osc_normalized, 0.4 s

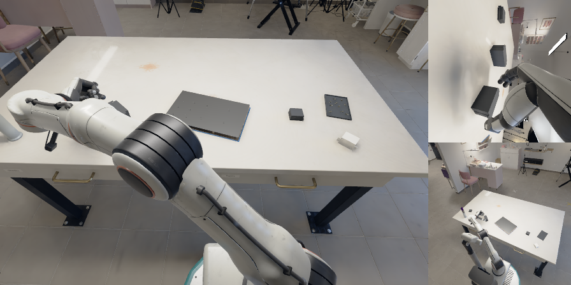R 621 555 74, 56 -53 -64, 69 72 0, 115, tips 21 -2 176, 34 135 178, 9 135 178, -14 57 94, -31 56 84. Base. Head 0 50. Camera 18 159 592, 64 0 -77, 0 -100 0

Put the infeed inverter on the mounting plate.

[0.038, -0.044, -0.172, 0.011, 0.002, -0.015, -0.44, 0.002, 0.005, -0.002, 0.000, -0.021, -0.005, 0.000, -0.006, 0.000, 0.001, 0.003, -0.002, 0.003, -0.007, 0.005, 0.000, 0.000, 0.000, 0.000, 0.000]
